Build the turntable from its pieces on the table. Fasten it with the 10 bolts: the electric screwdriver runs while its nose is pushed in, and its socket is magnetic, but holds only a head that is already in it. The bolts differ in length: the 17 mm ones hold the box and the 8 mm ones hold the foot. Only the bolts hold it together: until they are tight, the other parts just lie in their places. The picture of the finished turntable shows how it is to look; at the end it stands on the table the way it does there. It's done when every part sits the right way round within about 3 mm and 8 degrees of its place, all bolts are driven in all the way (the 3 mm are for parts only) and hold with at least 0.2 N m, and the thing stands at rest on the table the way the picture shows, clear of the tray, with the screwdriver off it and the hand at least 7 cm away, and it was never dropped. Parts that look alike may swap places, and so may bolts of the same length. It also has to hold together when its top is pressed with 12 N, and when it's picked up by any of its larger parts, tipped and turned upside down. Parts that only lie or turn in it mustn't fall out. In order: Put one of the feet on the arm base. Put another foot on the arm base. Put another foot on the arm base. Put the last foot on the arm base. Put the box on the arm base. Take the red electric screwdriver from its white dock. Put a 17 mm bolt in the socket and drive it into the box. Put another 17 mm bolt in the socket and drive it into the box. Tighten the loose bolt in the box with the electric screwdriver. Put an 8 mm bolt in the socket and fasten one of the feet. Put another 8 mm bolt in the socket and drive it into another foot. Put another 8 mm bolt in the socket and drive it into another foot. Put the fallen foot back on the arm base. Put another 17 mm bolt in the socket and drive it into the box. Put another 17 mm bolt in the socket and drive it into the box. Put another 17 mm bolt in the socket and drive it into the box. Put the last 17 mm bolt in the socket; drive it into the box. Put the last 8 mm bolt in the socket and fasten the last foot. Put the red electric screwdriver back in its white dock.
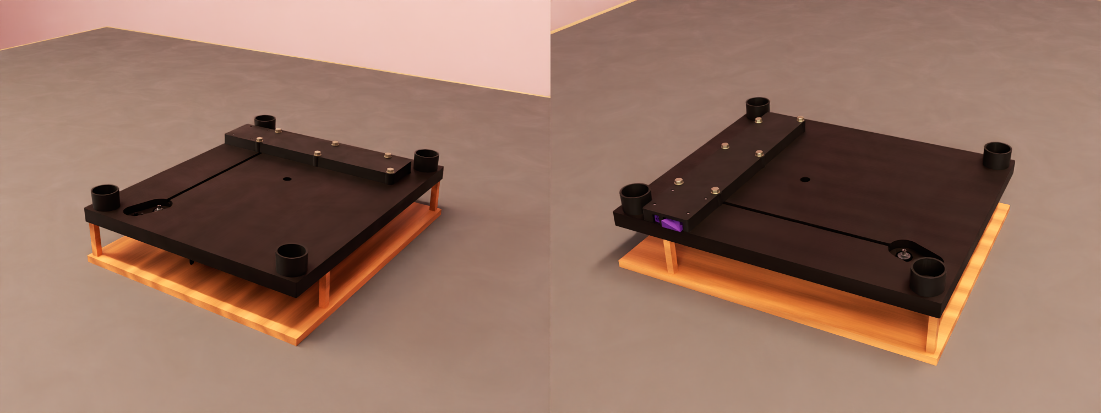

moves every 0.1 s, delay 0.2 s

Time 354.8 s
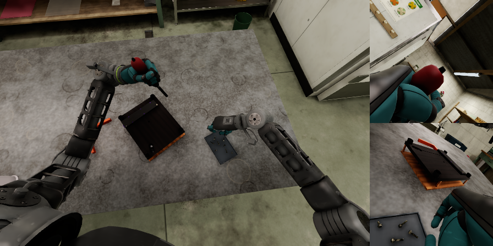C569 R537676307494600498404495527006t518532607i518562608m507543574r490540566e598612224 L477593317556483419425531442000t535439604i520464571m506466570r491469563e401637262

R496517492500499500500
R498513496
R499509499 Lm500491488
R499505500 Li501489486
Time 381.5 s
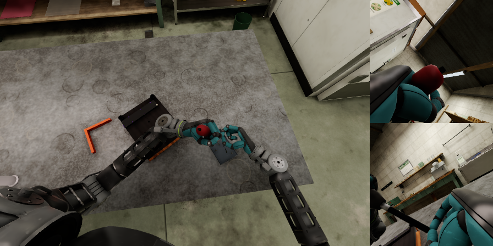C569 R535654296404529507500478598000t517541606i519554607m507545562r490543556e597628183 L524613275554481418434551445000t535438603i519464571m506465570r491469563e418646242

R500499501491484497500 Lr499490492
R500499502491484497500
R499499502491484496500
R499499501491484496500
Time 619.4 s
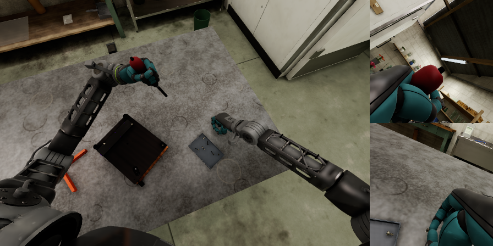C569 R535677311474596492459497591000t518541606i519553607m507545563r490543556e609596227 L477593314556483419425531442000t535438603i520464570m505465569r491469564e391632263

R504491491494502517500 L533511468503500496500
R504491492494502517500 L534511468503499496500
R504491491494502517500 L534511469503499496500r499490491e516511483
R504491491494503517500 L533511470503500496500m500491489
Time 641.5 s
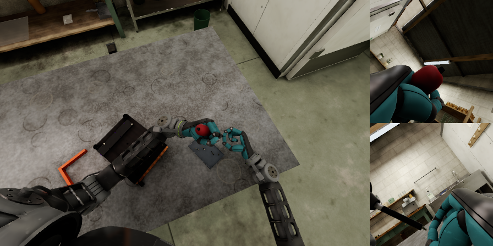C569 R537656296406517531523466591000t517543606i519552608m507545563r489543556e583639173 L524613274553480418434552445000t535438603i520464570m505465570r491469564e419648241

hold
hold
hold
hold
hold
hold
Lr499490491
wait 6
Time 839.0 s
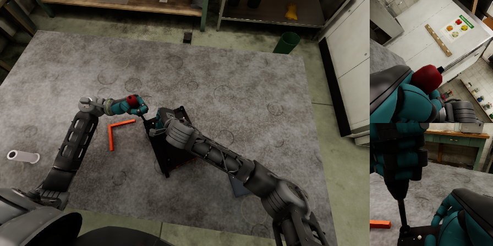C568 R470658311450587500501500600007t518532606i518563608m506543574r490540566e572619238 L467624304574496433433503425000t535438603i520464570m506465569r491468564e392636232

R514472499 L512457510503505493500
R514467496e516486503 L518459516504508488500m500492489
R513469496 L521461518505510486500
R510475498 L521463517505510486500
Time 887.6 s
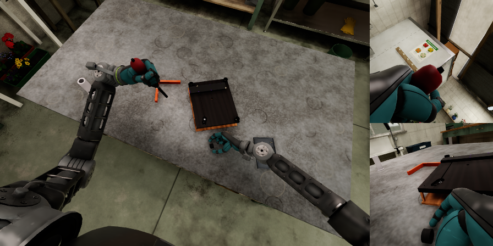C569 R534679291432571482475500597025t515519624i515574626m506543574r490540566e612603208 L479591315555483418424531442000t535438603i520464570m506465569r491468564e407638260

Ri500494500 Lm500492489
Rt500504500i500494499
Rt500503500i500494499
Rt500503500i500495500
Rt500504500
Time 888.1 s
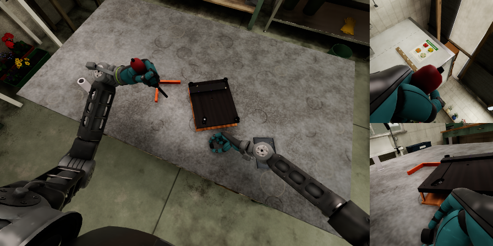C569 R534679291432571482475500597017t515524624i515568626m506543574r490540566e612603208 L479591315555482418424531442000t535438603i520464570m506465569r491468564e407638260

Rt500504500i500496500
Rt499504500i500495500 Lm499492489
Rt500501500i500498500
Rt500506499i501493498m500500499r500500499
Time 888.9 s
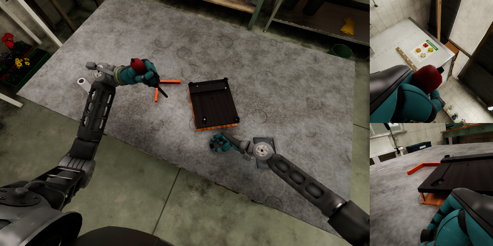C569 R534679291432571482475500597009t515528625i516561625m506543573r490540565e612603208 L479591315555482418424531442000t535438603i520464570m505465569r491468564e407638260

Rm500500497 Lm500492489
Rm500500497r500500497
Rm500500497
Ri503485495m500500497r500501497
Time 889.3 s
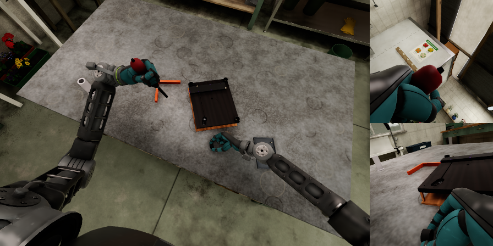C569 R534679291432571482475500597008t515529624i515561626m506544569r490540561e612603208 L479591315555483418424531442000t535438603i520464570m505465569r491468564e407638260

Rm500500497 Lm501492489
Rm500500497r500501498 Li502490487
Rm500501498r500501499
Rr500501499
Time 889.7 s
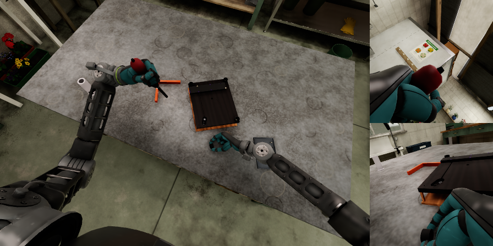C569 R534679291432571482475500597008t515529625i516561626m506544565r490541558e612603208 L479591315555483418424531442000t535438603i520464570m505465569r491468564e407638260

Rm500501499r500502499
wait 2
R501496501
R504491501 Lm500492489
R506483502t502515496e507486501
R506476501
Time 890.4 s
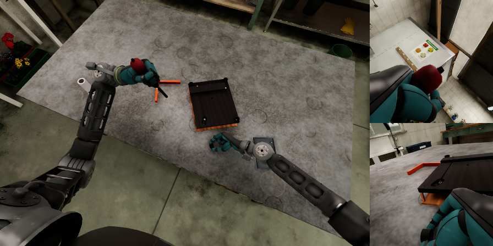C569 R534679291432571482475500597009t515530624i517561626m506545563r490543556e613602208 L479591315555483418424531442000t535438603i520464570m506465569r491468564e407638260

R501466502500499499500 Li501490486
R492458501500498497500 Lm499492489
R488463503502497492500
R487476506504494487500e500454530
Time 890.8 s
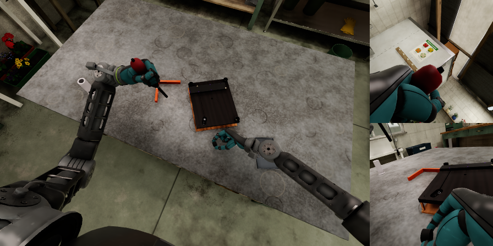C569 R536669292432571482474500597009t515530624i517561626m506545563r490543556e616595208 L479591315555482418424531442000t535438603i520464570m506465569r491468564e407638260

R488488508506493484500
R490494509506493483500e487455538
R491497509506492484500t503515496e485468530 Le500500500
R491498509506492484500e488486520
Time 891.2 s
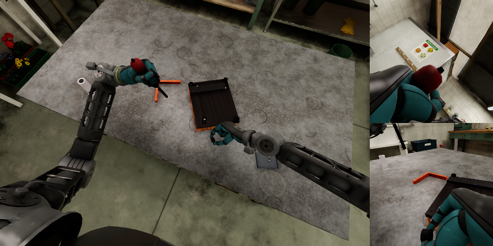C569 R532658294447583482468500595009t515530624i517561626m506545563r490543556e617575220 L479591315555482418424531442000t535438603i520464570m505465569r491468564e407638260

R491497509508493484500e490496514 Lm500492489e500495498
R491500507508493483500
R492498507509493484500
R492501508509493484500 Lr500490491
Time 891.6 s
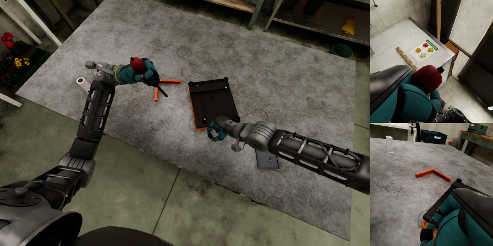C568 R526657300470594486457500590009t516530625i517561626m506545563r490543556e609567232 L476590317555482419425531442000t535438603i520464570m505465569r491468564e404638262

R491500508509493484500 Lm501492489
R491500507510493485500
R491500507510493486500
R492501507510493486500
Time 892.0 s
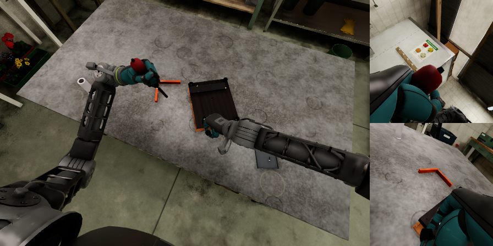C569 R527657302495600496448500585009t517530625i517561626m506545563r490543556e608568235 L479591315555482418424531442000t535438603i520464570m505465569r491468564e407638260

R492501507511493485500
R492501507512493486500
R492500507512493486500e486501513
R492501506512493486500 Lm500492489r499490491
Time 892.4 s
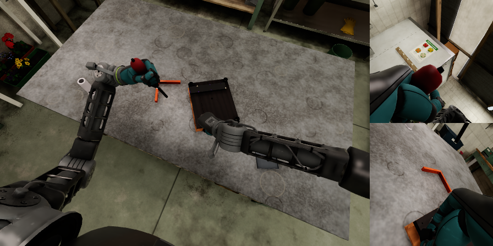C569 R524658305516598512440500580009t517530625i517561626m506545563r490543556e603570241 L479591315555482418424531442000t535438603i520464570m506465569r491468564e407638260

R492501506512493487500
R491502505512493488500
R492503506513493488500 Li502490486
R492504507513493488500
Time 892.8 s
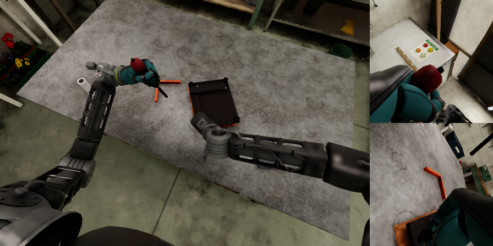C569 R521657309533589531431500573009t517530625i517561626m506545563r490543556e597571246 L479591315555482418424531442000t535438603i520464570m506465569r491468564e407638260

R494509506511494489500e485509509
R495515504509495491500 Lm499492489
R497516503506497495500
R499514501t501514496
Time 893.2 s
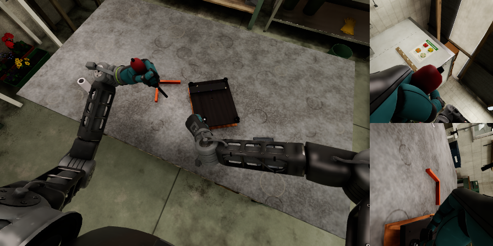C569 R518659312543575550424500565009t517530625i517561626m506545563r490543556e591575250 L479591315555483418424531442000t535438603i520464570m506465569r491468564e407638260

R501508501
R501503500
hold
hold
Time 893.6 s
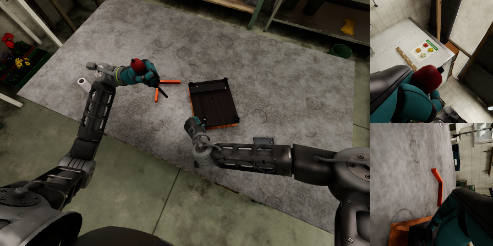C569 R518665313545570555423500563009t517530625i517561626m506545563r490543556e589580250 L479591315555482418424531442000t535438603i520464570m505465569r491468564e407638260

Lr499490491
Lm500492489
hold
hold
hold
Li501490486
hold
hold
Lm501492489
hold
hold
hold
hold
hold
hold
Lm500492489
hold
hold
hold
hold
hold
hold
Lm499492489
hold
hold
hold
hold
hold
Lm500492489
hold
hold
hold
hold
Lm501492489
hold
hold
hold
hold
hold
hold
Li502491485m500492489
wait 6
Lm499492489
Li501490486
hold
hold
hold
hold
hold
Lm500492489
hold
hold
hold
hold
Lm501492489
hold
hold
hold
hold
Li502490486
hold
hold
Lm500492489
hold
Rt500514496
hold
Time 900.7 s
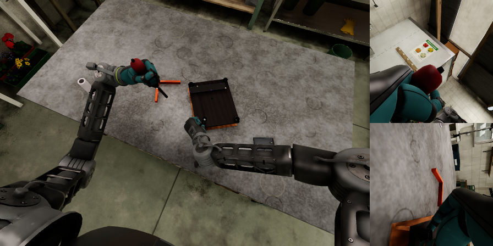C569 R518665313545571555423500563009t517530625i517561626m506545563r490543556e589580250 L479591315555483418424531442000t535438603i520464570m506465569r491468564e407638260

hold
Lm499492489
Rt502514496
hold
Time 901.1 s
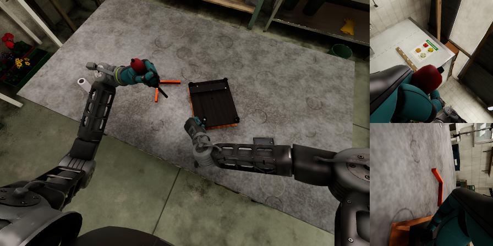C569 R518665313545571555423500563009t516530624i517561626m506545563r490543556e589580250 L479591315555483418424531442000t535438603i520464570m506465569r491468564e407638260

hold
hold
Li501490486
hold
hold
Lm500492489
hold
hold
hold
hold
Lm501491489
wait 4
Li502490487
hold
hold
Lm500492489
hold
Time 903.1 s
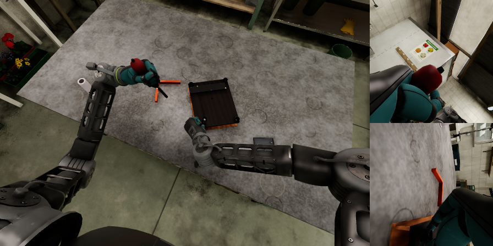C569 R518665313545571555423500563009t516530625i517561626m506545563r490543556e589580250 L479591315555483418424531442000t535438603i520464570m505465569r491468564e407638260

hold
hold
Li501490486
Lm499492489
hold
hold
Rt502514496
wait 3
Lm500492489
hold
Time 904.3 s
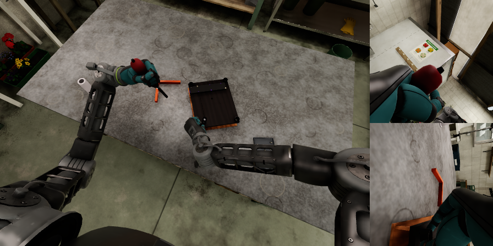C569 R518665313545571555423500563009t517530625i517561626m506545563r490543556e589580250 L479591315555483418424531442000t535438603i520464570m506465569r491468564e407638260

hold
hold
hold
Lm501492489
hold
hold
hold
hold
hold
hold
Lm500492489
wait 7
Lm499492489
hold
hold
hold
hold
hold
Lm500492489
hold
hold
hold
hold
R500500501 Lm501492489
R499501502 Li502490486
R498502503
R498502503
R499502502
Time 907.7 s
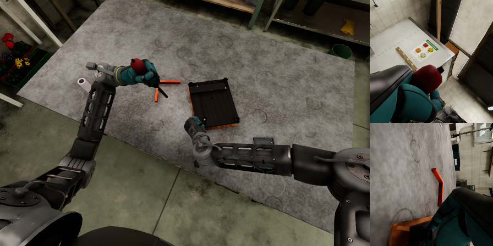C569 R518665313545571555423500563009t517530625i517561626m506545563r490543556e588580250 L479591315555482418424531442000t535438603i520464570m506465569r491468564e407638260

hold
R499501500
R499502500 Lm500492489
R499502500e502507497
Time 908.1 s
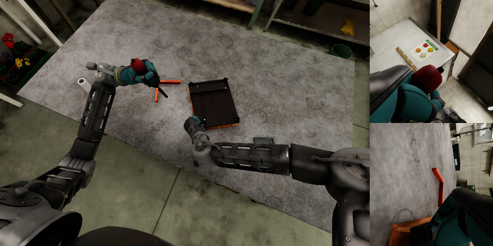C569 R517666314545571555423500563009t517530625i517561626m506545563r490543556e588581251 L479591315555482418424531442000t535438603i520464570m506465569r491468564e407638260

R500502500
R501502500e504509496
hold
R500502500
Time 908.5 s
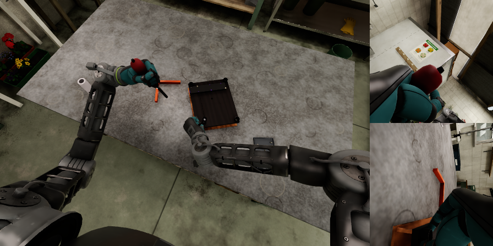C569 R517667314545571555423500563009t517530625i517561626m506545563r490543556e588583250 L479591315555482418424531442000t535438603i520464570m506465569r491468564e407638260

R500500500 L500499500m499492489
hold
hold
L500500500
hold
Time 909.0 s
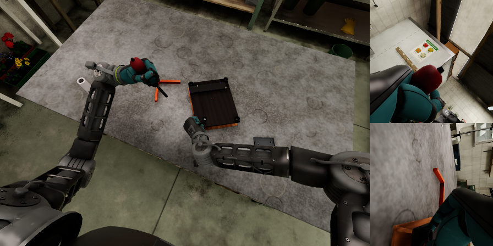C569 R517666314545571555423500563009t516529625i516561626m506545563r490543556e589583249 L479590315555483418424531442000t535438603i520464570m505465569r491468564e407638261

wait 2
Lm500492489
hold
Li501490486
Rt501510497i501490496
Rt500503499i500497499
Rt500499500i500501500
R500499500t500497500i500503500
Rt500495500i500506500m500500501 Lm501492489
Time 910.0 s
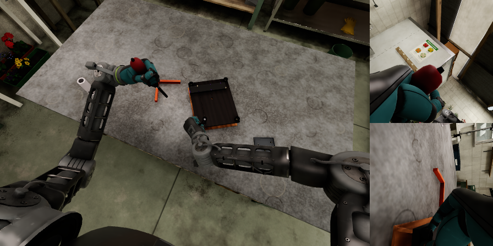C569 R517666314545571555423500563010t516529624i516562626m506545563r490543556e589584249 L479590315555482418424531442000t535438603i520464570m505465569r491468564e407638261

Rt500488500i500514500m500499505r500498504 Lt499497499
Rt499492500i499511500m500498507r500499505 Lt499497499i501492489m501493492
Rm500498508r500499505 Lt499496498
Rm500500506r500499505
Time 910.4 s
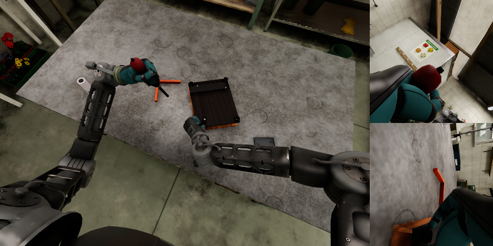C569 R517666314545571555423500563023t516520625i516572626m506544566r490542558e589583249 L479590315555482418424531442000t535437603i520462566m506463566r491466560e407638261

Rm500501504r500499505 Lr499492495
Rr500499504 Lt499496497i501492490
Rm500500501
R499499500 Lt499495497
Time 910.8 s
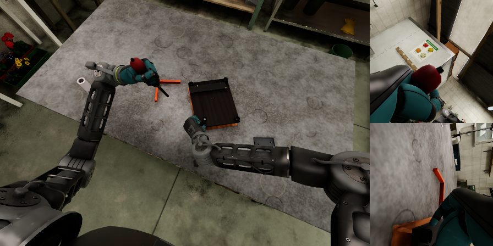C569 R517666314545571555423500563027t515518625i515576626m506544573r490541565e589583249 L479590315555483418424531442000t535436603i520462566m506463566r490466560e407638261

R498496498
R496492496
R495488495 Li502492491
R494484493 Lm500493493
R492479491
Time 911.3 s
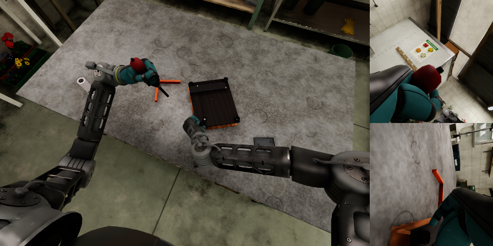C569 R516664313545571555423500563027t515518625i515576626m506544574r490540566e589583249 L479590315555483418424531442000t535435602i520462566m506463566r490466560e407638261

R490476490e499486504
R491478490 Lt498495497i501492491r500492495
R493484492
R497492496
